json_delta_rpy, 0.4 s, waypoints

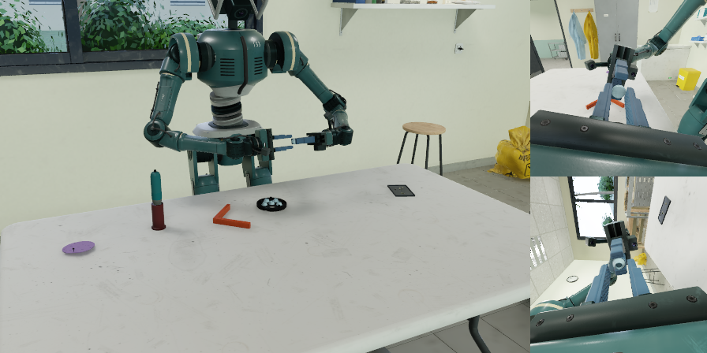R 391 70 993, 0 100 0, 26 0 -97, 28. L 391 103 992, 0 -100 0, -97 0 -25, 21. Base. Camera 1934 -759 1491, -85 40 -34, 43 90 1

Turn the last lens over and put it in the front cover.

{"right": {"position": {"x": -0.2, "y": 12.3, "z": -0.1}, "rotation": {"roll": 0.0, "pitch": 0.1, "yaw": 0.0}}, "left": {"grip": 0.16}, "base": {"forward": -0.1, "left": -0.1, "turn_left": 0.0}}
